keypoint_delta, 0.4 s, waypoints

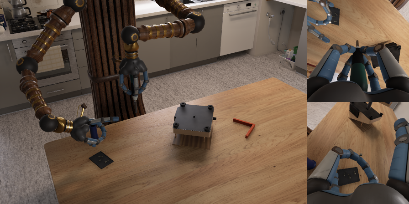R -276 908 1231, 81 48 34, 15 39 -91, 0, tips 0 -8 163, 129 0 170, 0 8 163, -129 0 171. L -120 716 1308, 0 100 0, -23 0 97, 25, tips 0 22 178, 23 -1 178, 0 -23 178, -22 -1 178. Base. Camera 1832, -2 51 86, 100 4 0

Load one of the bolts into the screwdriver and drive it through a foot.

R486491513457566479445567479t500502499i499500501m500496497r500500500 L500499500504499486497499514t501479487i466497477m499537474r535499475 B500500500
